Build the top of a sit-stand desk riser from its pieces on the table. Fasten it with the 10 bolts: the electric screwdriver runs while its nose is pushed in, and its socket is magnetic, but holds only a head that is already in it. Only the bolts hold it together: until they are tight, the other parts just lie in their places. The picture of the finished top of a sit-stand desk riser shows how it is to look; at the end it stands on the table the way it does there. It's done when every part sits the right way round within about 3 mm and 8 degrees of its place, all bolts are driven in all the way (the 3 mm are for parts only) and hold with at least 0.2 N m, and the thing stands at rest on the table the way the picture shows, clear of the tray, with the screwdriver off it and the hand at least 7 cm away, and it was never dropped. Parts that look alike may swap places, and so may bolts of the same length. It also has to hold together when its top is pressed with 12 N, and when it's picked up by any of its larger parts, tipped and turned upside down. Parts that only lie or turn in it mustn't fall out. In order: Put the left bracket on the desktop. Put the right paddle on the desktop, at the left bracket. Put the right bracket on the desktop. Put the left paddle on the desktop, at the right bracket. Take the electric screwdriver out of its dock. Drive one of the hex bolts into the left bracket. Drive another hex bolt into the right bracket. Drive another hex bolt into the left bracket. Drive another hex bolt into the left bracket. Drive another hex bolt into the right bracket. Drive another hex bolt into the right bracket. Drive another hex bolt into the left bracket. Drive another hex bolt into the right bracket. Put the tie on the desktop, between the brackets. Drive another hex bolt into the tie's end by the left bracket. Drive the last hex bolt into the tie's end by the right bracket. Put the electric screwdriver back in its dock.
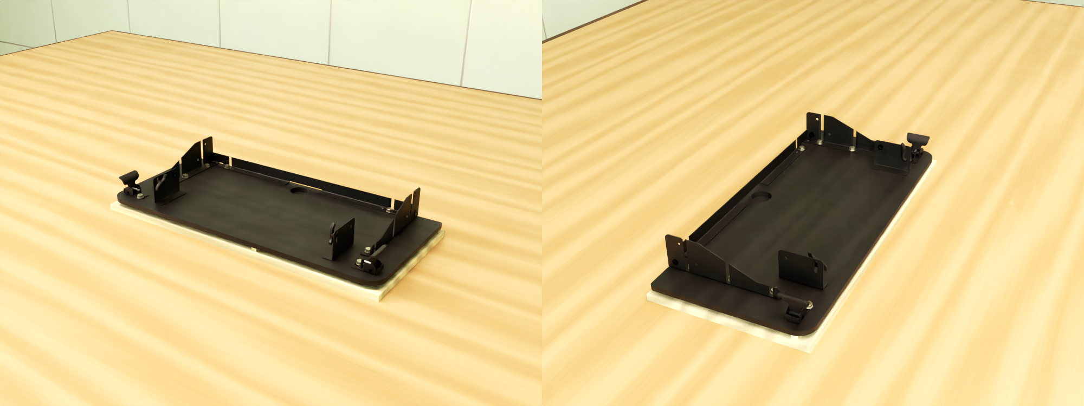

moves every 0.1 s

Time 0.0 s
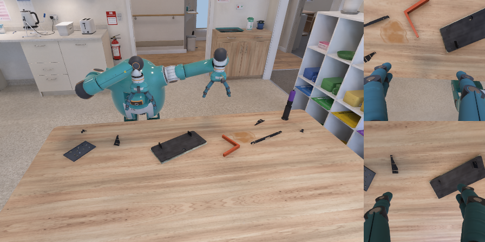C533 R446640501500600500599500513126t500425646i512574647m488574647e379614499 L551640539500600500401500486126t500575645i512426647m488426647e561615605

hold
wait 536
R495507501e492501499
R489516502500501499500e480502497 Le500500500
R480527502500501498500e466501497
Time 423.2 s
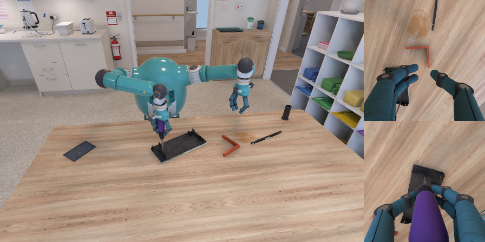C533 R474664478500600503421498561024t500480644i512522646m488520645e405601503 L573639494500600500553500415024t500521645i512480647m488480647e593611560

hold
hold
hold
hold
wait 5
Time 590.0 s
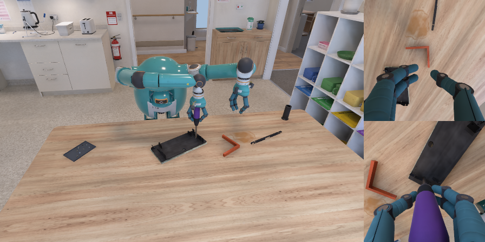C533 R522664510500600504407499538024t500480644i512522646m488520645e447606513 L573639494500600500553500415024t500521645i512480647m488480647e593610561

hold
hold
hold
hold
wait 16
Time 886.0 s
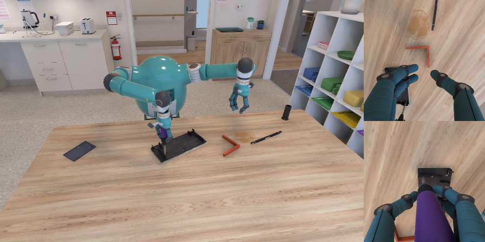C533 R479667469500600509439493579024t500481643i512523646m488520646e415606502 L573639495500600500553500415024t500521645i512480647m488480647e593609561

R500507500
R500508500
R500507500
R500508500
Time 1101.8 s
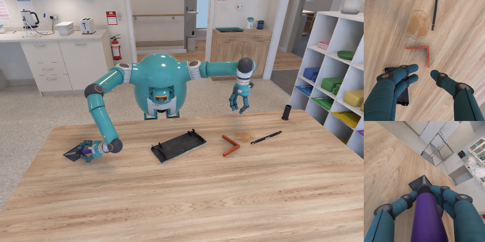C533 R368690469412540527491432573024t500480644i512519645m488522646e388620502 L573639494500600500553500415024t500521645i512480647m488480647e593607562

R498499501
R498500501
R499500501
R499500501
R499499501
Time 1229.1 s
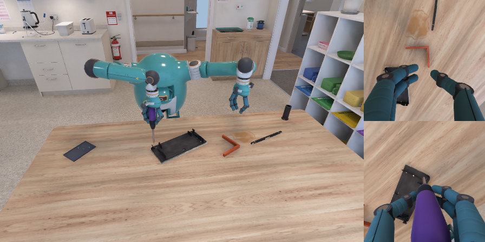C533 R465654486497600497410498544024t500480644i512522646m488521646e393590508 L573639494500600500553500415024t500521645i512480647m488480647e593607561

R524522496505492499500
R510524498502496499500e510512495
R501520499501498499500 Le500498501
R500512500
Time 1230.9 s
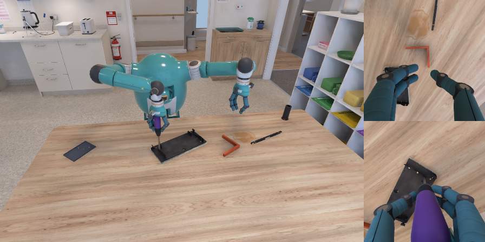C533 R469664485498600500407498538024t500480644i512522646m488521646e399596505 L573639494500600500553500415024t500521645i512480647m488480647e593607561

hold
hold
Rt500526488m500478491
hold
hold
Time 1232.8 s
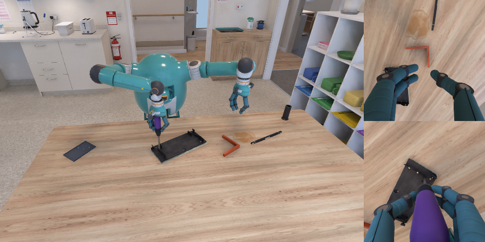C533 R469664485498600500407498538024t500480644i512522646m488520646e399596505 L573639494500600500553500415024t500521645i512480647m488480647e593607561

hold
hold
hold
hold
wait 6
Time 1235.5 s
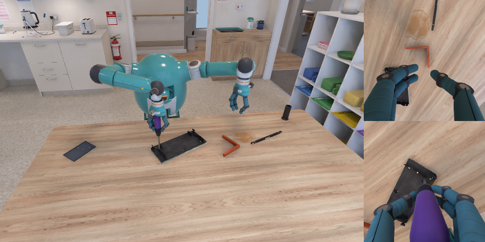C533 R469664485498600500407498538024t500480644i512522646m488520646e399596505 L573639494500600500553500415024t500521645i512480647m488480647e593607561

hold
hold
hold
hold
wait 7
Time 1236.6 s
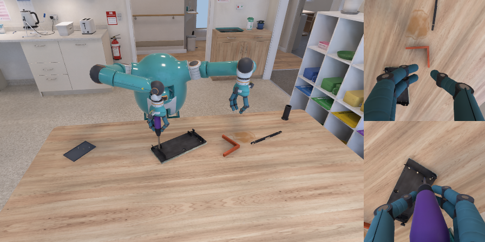C533 R469664485498600500407498538024t500480644i512522646m488520646e399596505 L573639494500600500553500415024t500521645i512480647m488480647e593607561

hold
hold
hold
hold
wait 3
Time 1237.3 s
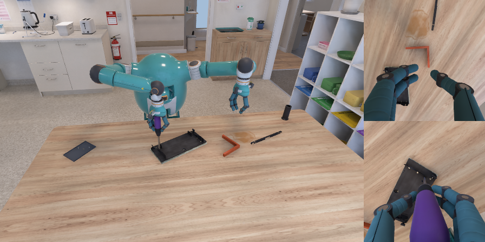C533 R469664485498600500407498538024t500480644i512522646m488520646e399596505 L573639494500600500553500415024t500521645i512480647m488480647e593607561

hold
hold
hold
Rm500478490
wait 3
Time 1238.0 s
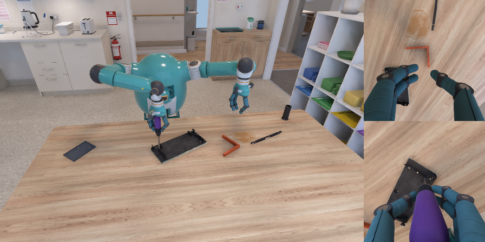C533 R469664485498600500407498538024t500480644i512522646m488520646e399596505 L573639494500600500553500415024t500521645i512480647m488480647e593607561

hold
Ri500477491
hold
hold
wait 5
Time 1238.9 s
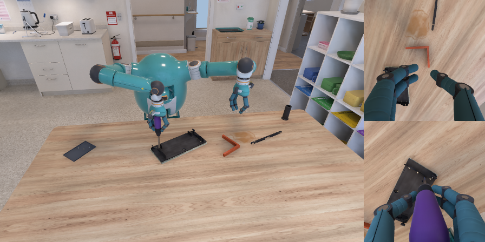C533 R469664485498600500407498538024t500480644i512522646m488520646e399596505 L573639494500600500553500415024t500521645i512480647m488480647e593607561

hold
hold
hold
hold
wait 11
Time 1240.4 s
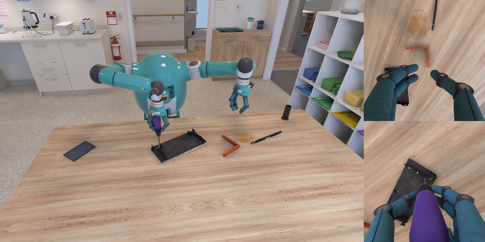C533 R469664485498600500407498538024t500480644i512522646m488520646e399596505 L573639494500600500553500415024t500521645i512480647m488480647e593607561

hold
hold
hold
hold
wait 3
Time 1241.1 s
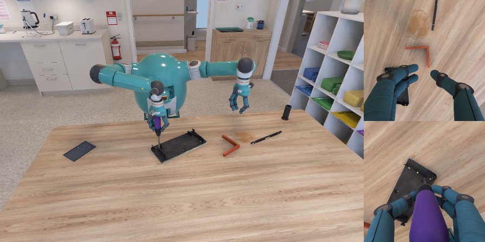C533 R469664485498600500407498538024t500480644i512522646m488520646e399596505 L573639494500600500553500415024t500521645i512480647m488480647e593607561

hold
Rt500527487
hold
hold
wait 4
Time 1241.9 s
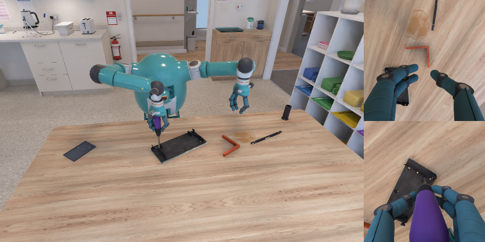C533 R469664485498600500407498538024t500480644i512522646m488520646e399596505 L573639494500600500553500415024t500521645i512480647m488480647e593607561

hold
hold
hold
hold
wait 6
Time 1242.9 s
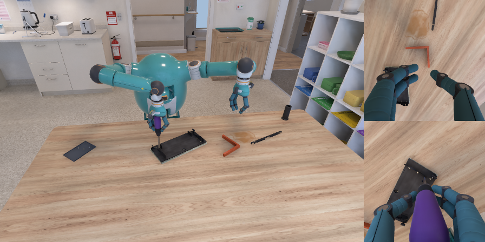C533 R469664485498600500407498538024t500480644i512522646m488520646e399596505 L573639494500600500553500415024t500521645i512480647m488480647e593607561

hold
hold
hold
hold
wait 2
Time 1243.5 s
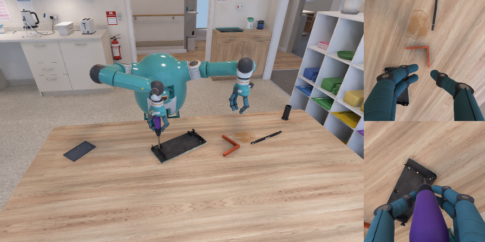C533 R469664485498600500407498538024t500480644i512522646m488520646e399596505 L573639494500600500553500415024t500521645i512480647m488480647e593607561

hold
hold
hold
hold
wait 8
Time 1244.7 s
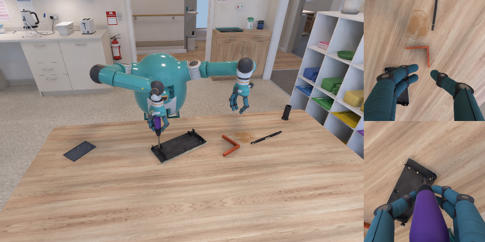C533 R469664485498600500407498538024t500480644i512522646m488520646e399596505 L573639494500600500553500415024t500521645i512480647m488480647e593607561

hold
hold
hold
hold
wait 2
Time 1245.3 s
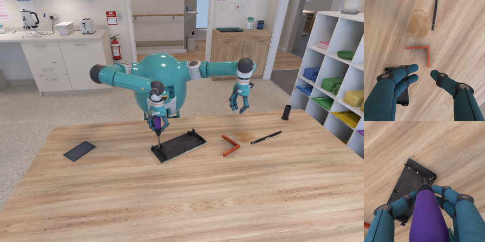C533 R469664485498600500407498538024t500480644i512522646m488520646e399596505 L573639494500600500553500415024t500521645i512480647m488480647e593607561

hold
hold
hold
hold
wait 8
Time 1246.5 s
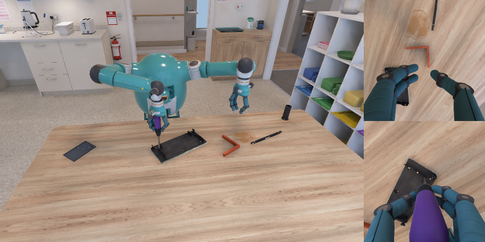C533 R469664485498600500407498538024t500480644i512522646m488520646e399596505 L573639494500600500553500415024t500521645i512480647m488480647e593607561

hold
hold
hold
hold
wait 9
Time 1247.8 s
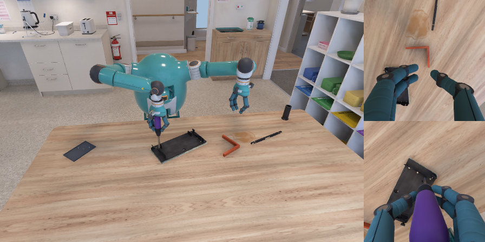C533 R469664485498600500407498538024t500480644i512522646m488520646e399596505 L573639494500600500553500415024t500521645i512480647m488480647e593607561

hold
hold
hold
hold
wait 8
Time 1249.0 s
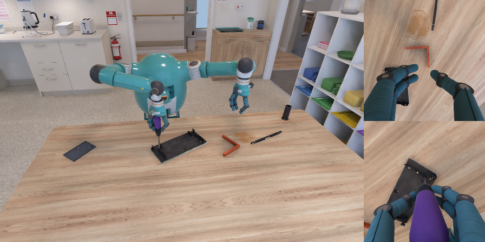C533 R469664485498600500407498538024t500480644i512522646m488520646e399596505 L573639494500600500553500415024t500521645i512480647m488480647e593607561

hold
hold
hold
hold
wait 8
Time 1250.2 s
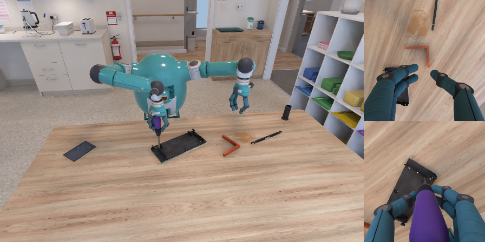C533 R469664485498600500407498538024t500480644i512522646m488520646e399596505 L573639494500600500553500415024t500521645i512480647m488480647e593607561

hold
hold
hold
hold
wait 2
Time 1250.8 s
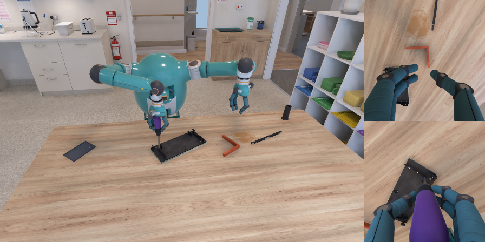C533 R469664485498600500407498538024t500480644i512522646m488520646e399596505 L573639494500600500553500415024t500521645i512480647m488480647e593607561

hold
hold
hold
hold
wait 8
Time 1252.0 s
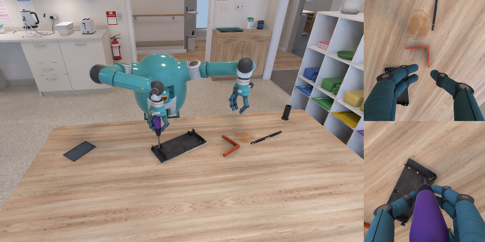C533 R469664485498600500407498538024t500480644i512522646m488520646e399596505 L573639494500600500553500415024t500521645i512480647m488480647e593607561

hold
hold
hold
hold
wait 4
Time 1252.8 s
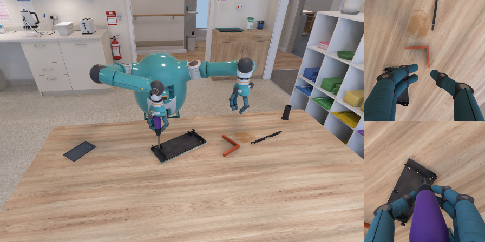C533 R469664485498600500407498538024t500480644i512522646m488520646e399596505 L573639494500600500553500415024t500521645i512480647m488480647e593607561

hold
hold
hold
hold
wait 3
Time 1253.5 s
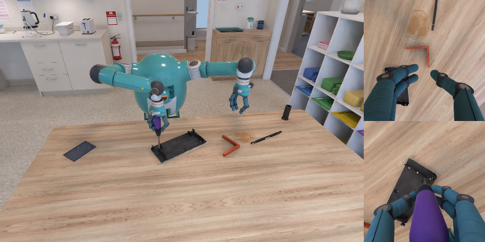C533 R469664485498600500407498538024t500480644i512522646m488520646e399596505 L573639494500600500553500415024t500521645i512480647m488480647e593607561

hold
hold
hold
hold
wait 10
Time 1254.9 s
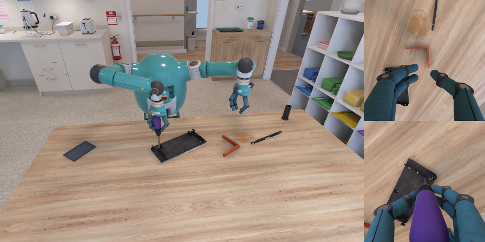C533 R469664485498600500407498538024t500480644i512522646m488520646e399596505 L573639494500600500553500415024t500521645i512480647m488480647e593607561

hold
hold
Rm500478491
hold
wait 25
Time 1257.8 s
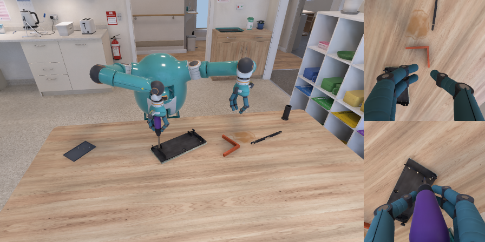C533 R469664485498600500407498538024t500480644i512522646m488520646e399596505 L573639494500600500553500415024t500521645i512480647m488480647e593607561

hold
hold
hold
hold
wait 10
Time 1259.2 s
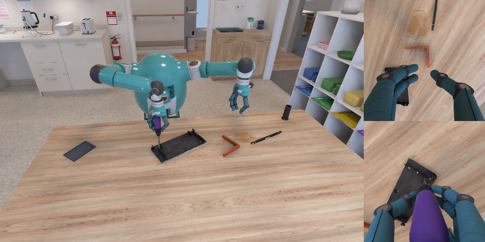C533 R469664485498600500407498538024t500480644i512522646m488520646e399596505 L573639494500600500553500415024t500521645i512480647m488480647e593607561

hold
hold
hold
hold
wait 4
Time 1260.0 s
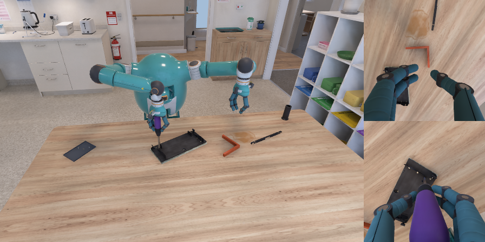C533 R469664485498600500407498538024t500480644i512522646m488520646e399596505 L573639494500600500553500415024t500521645i512480647m488480647e593607561

hold
hold
hold
hold
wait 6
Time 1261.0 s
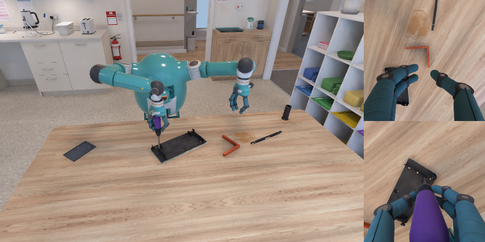C533 R469664485498600500407498538024t500480644i512522646m488520646e399596505 L573639494500600500553500415024t500521645i512480647m488480647e593607561

hold
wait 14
R499500500
R498501500
R497502500
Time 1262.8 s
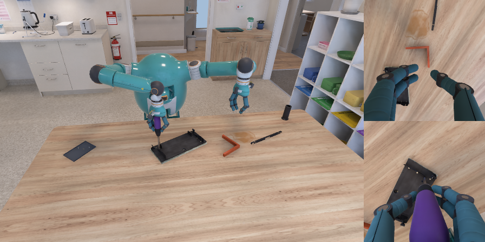C533 R469664485498600500407498538024t500480644i512522646m488520646e399596505 L573639494500600500553500415024t500521645i512480647m488480647e593607561

R497502500501500500500
R498502499
R499502499
R500502500
